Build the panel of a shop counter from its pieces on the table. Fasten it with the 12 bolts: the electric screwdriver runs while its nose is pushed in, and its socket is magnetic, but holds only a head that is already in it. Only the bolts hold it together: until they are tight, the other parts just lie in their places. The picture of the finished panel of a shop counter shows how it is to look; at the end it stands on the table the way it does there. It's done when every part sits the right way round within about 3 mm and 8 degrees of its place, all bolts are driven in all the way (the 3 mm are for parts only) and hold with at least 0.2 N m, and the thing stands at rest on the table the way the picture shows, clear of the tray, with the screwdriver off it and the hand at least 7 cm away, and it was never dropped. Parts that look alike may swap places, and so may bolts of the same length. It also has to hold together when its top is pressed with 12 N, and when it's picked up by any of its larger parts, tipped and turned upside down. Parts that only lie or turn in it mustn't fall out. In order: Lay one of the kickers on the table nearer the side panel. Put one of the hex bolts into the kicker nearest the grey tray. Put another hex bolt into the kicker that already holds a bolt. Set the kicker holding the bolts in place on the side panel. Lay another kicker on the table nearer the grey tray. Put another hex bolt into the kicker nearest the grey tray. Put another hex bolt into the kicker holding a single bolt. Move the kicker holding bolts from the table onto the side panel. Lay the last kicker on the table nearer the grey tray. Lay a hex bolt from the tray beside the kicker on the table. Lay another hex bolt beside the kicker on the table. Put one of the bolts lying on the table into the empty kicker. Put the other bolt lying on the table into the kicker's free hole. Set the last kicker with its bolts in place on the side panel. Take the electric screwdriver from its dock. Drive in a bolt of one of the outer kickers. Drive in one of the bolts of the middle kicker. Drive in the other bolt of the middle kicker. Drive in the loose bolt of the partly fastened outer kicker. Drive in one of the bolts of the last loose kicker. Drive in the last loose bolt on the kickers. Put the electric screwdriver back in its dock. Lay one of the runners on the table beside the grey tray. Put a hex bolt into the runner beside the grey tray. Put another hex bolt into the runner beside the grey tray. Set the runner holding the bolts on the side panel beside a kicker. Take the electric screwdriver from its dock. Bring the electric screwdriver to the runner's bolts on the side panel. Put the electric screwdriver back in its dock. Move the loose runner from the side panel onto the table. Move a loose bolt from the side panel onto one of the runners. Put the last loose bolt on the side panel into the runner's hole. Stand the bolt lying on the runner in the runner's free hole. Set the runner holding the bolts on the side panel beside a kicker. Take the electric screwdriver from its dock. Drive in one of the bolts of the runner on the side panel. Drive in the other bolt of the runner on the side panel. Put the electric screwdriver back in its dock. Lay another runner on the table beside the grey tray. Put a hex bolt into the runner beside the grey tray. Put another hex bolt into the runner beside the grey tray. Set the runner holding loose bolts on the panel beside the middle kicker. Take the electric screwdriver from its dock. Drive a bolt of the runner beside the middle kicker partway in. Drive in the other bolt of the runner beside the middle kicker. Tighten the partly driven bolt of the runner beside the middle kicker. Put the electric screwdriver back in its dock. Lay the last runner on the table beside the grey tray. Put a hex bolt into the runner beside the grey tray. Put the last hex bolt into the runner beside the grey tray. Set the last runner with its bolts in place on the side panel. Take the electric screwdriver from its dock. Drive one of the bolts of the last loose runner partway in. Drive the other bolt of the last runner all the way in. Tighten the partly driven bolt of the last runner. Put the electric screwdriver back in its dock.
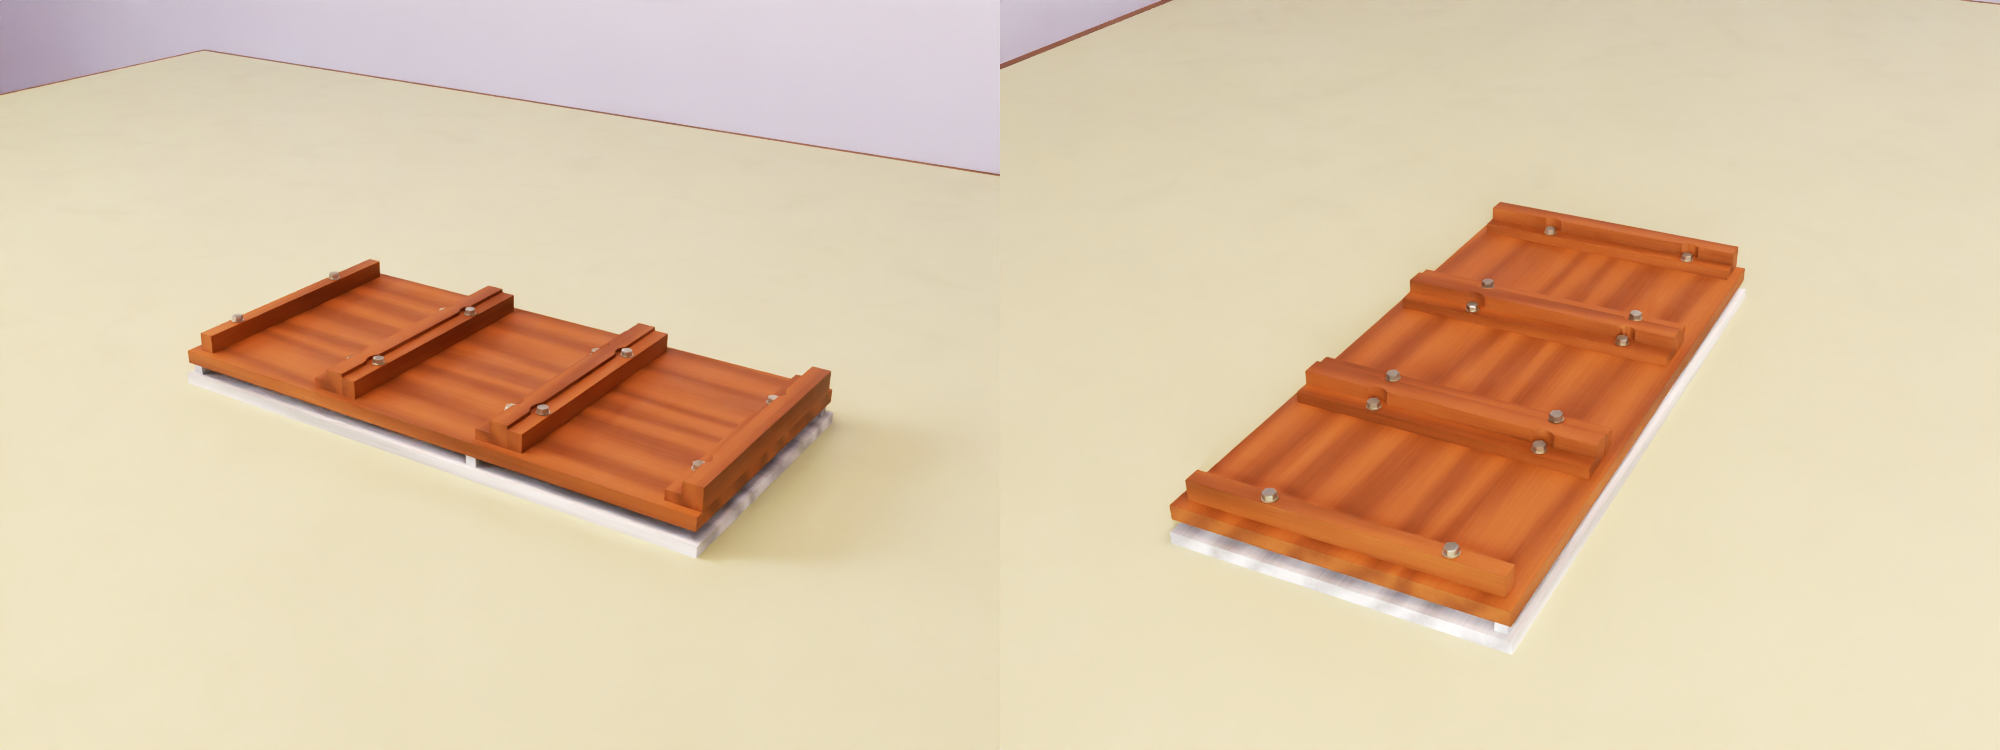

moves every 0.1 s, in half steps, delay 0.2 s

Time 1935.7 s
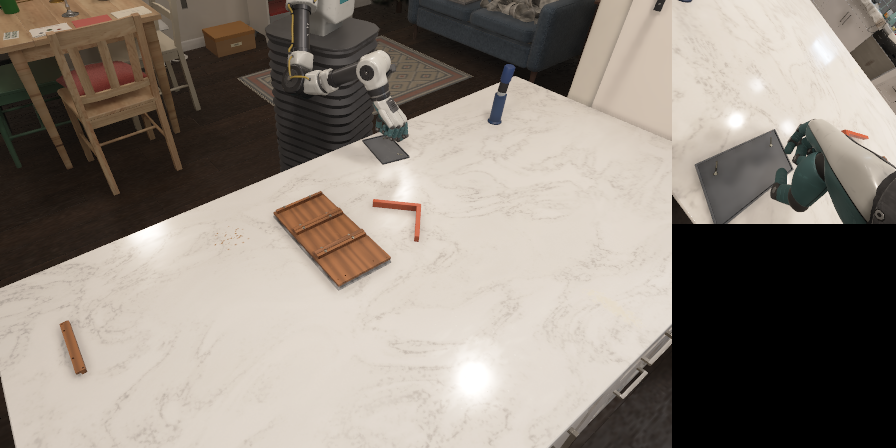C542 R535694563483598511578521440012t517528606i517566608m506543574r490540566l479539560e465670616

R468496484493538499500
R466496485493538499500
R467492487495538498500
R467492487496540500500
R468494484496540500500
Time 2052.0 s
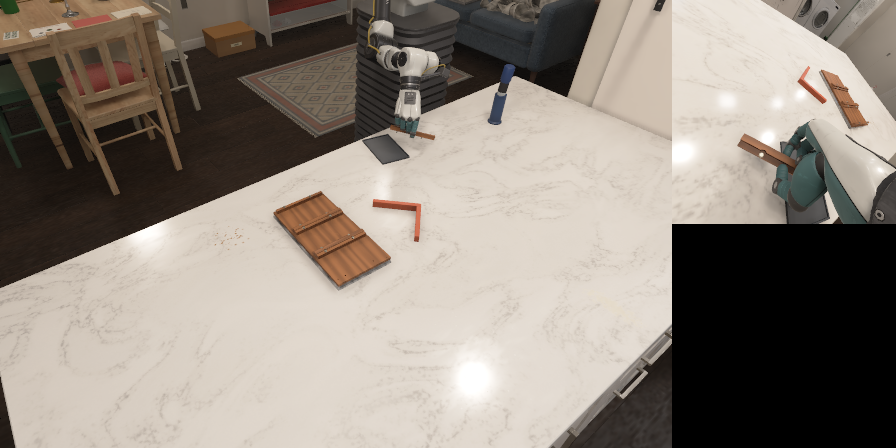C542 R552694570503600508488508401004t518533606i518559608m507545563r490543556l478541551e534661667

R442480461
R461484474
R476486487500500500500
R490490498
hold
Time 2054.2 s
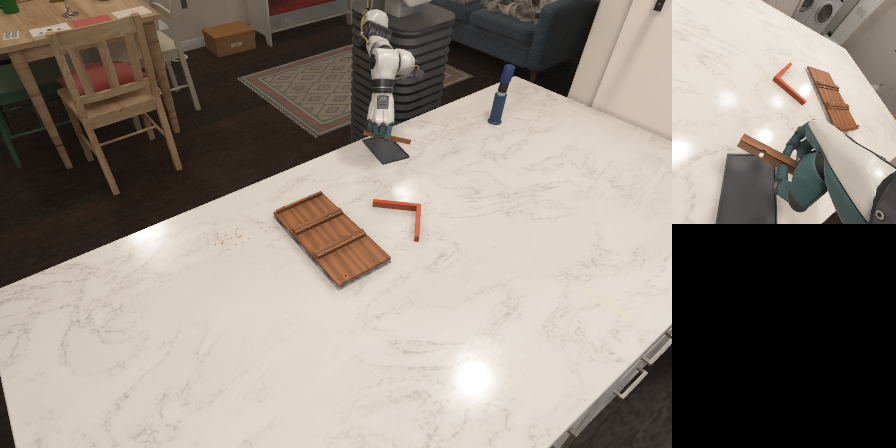C542 R534690556504599511490511401004t518533606i518559608m507545563r490543556l478541551e527650655

B494476509
B494474510
B494472511
B493471512
B493468512
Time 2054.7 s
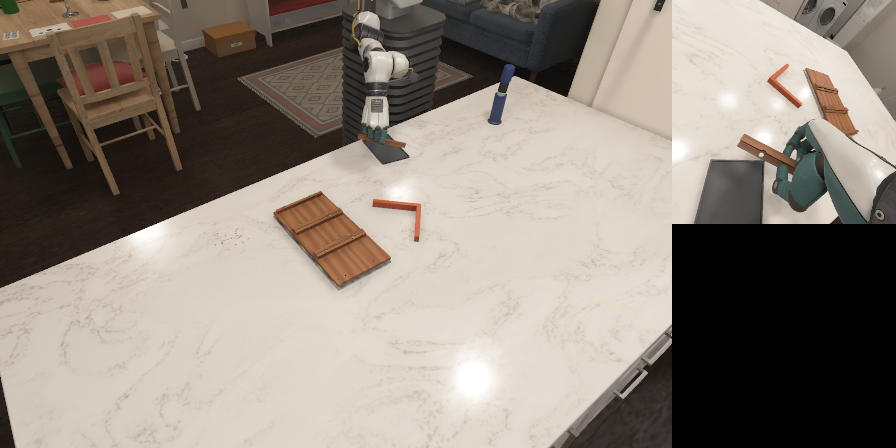C542 R528690550504599511493511401004t518533606i518559608m507545563r490543556l478541551e519650648

B492467513
B492464514
B491463514
B491462514
B491460515
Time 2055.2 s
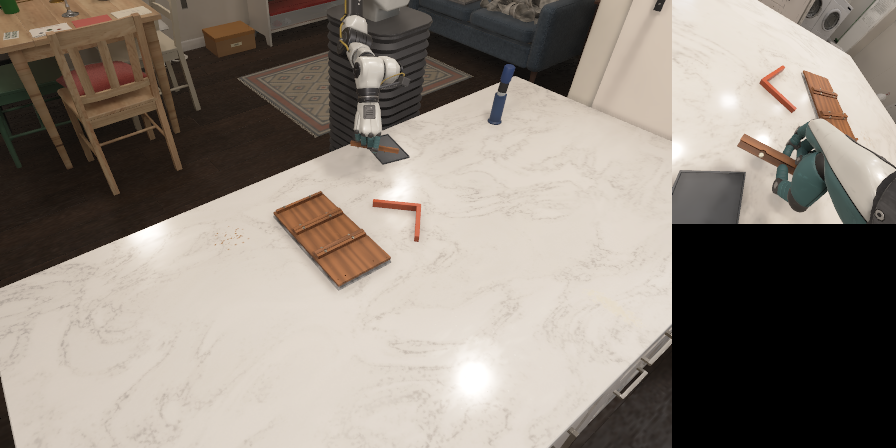C542 R522690540504599511498511401004t518533606i518559608m507545563r490543556l478541551e508650639

Ri501496499 B491459516
B490457517
B490455517
B490454518
B490454518
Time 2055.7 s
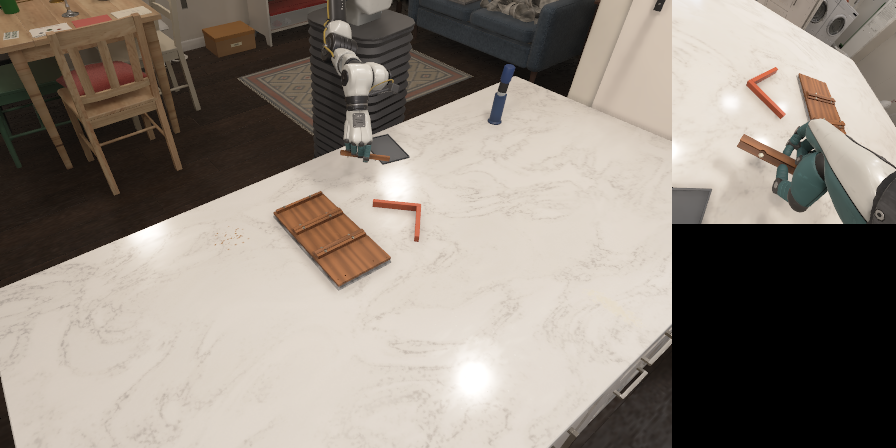C542 R515690530503599511503511401004t518533606i519559608m507545563r490543556l478541551e494650626

Ri500496498 B489452518
B489450519
B489450519
B488449519
B488449520
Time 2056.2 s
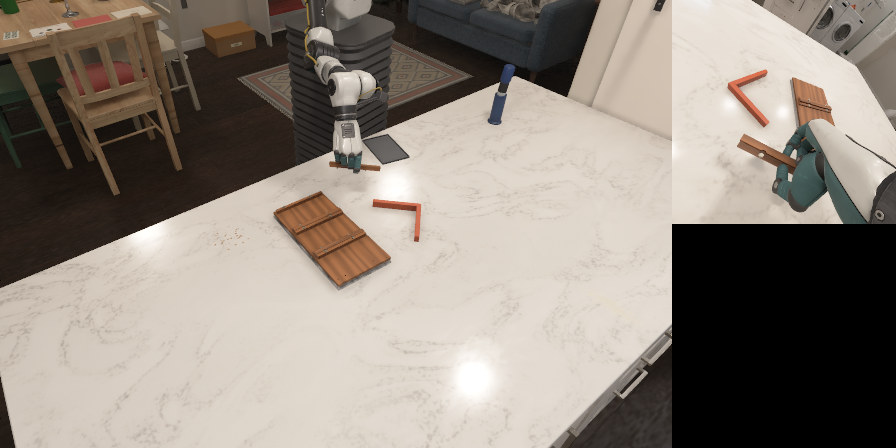C542 R507690514502599512511511401004t518533606i518559608m507545563r490543556l478541551e480650610

B488449520
B488447520
B488446520
B488446521
B488446521
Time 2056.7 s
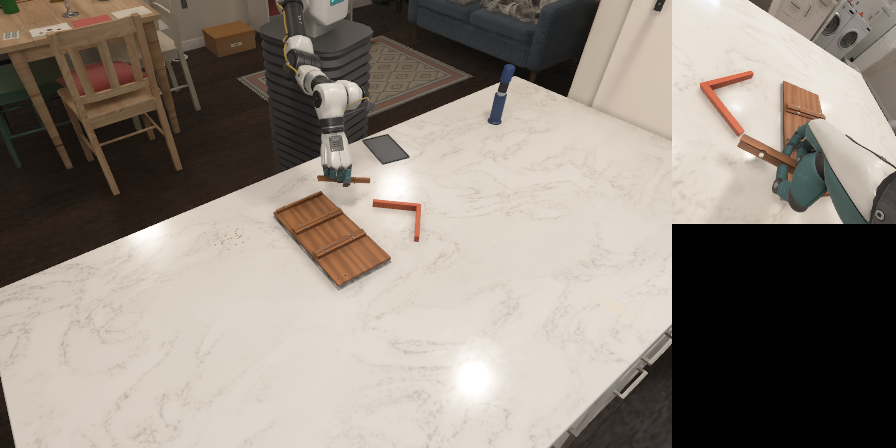C542 R500690501501599512517511402004t518533606i518559608m507545563r490543556l478541551e466650592

B488446521
B488446521
B488447520
B489447520
B488446521
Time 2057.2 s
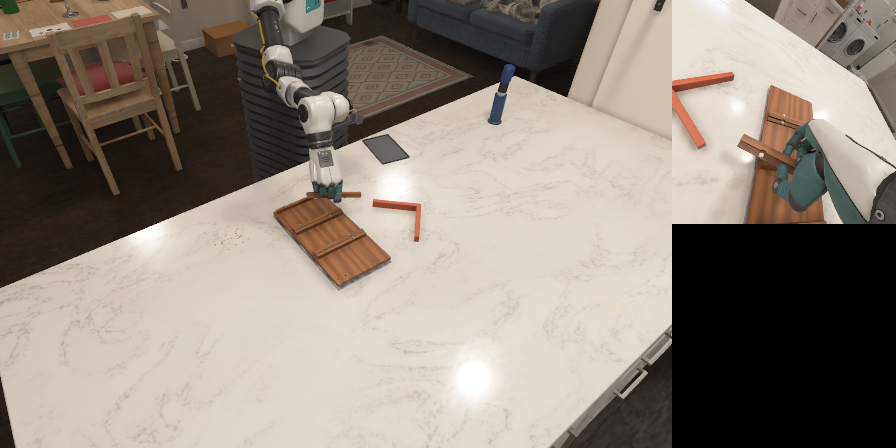C542 R494690484501599512525511404004t518533606i518559608m507545563r490543556l478541551e453650573

B488448520
B488448520
B489448520
B489449520
B489450519
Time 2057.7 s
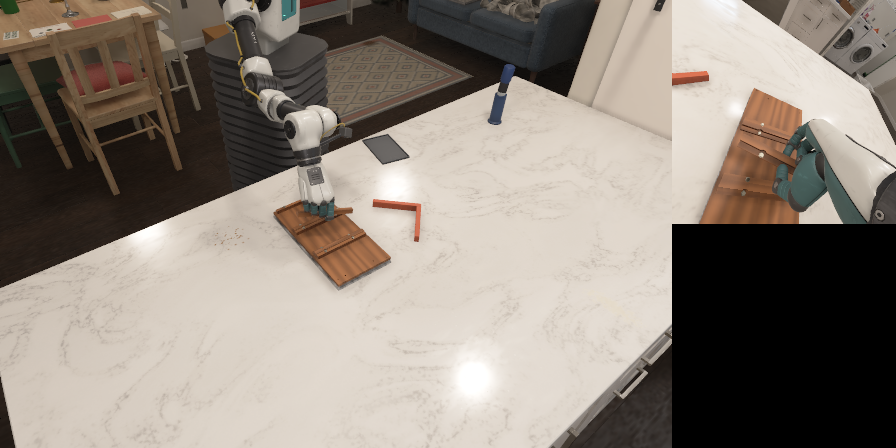C542 R489690467500599512532511406004t518533606i518559608m507545563r490543556l478541551e441650553

B489450519
B489452518
B489453518
B490455518
B490455518
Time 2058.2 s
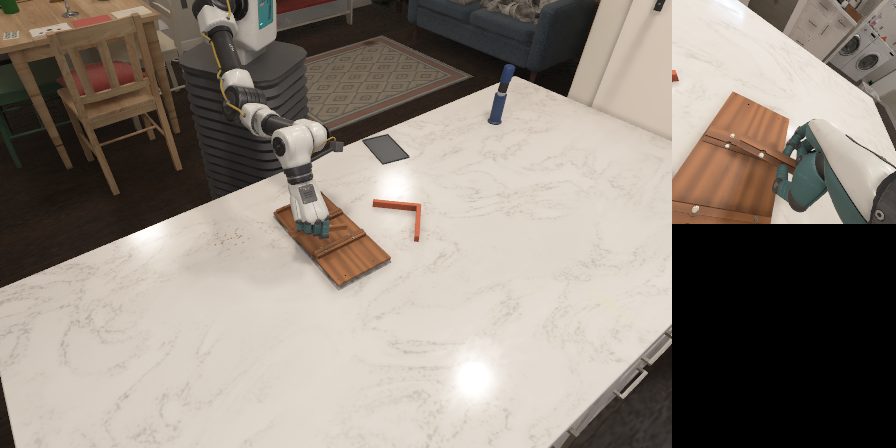C542 R485690449499599512539511409004t518533606i518559608m507545563r490543556l478541551e432650533

B490457517
B490458516
B491459515
B491461515
B491463514
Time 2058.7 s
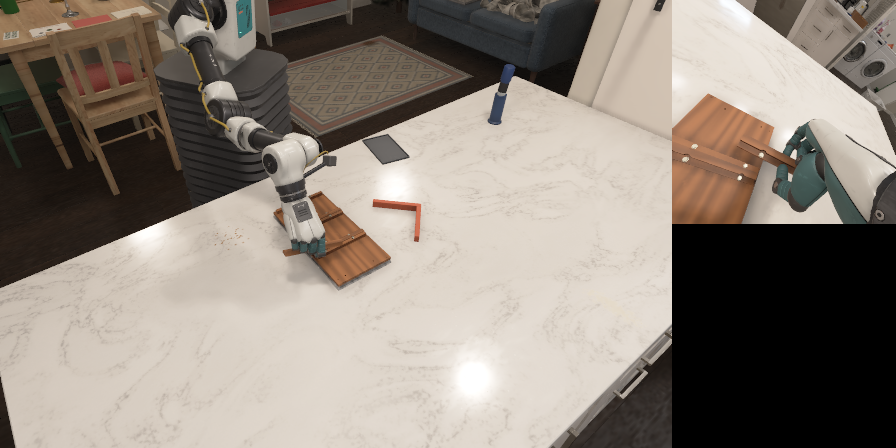C542 R483690436498599512544511411004t518533606i518559608m507545563r490543556l478541551e425650516

B492464514
B492466513
B492467513
B493469512
B494471511
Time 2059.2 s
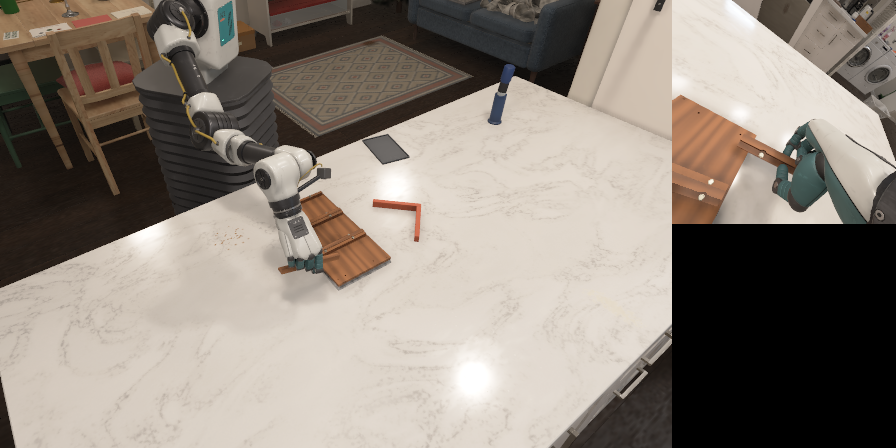C542 R482690424497599511548511413004t518533606i518559608m507545563r490543556l478541551e420650501

B494474510
B494476509
B495478508
B495480508
B496482507
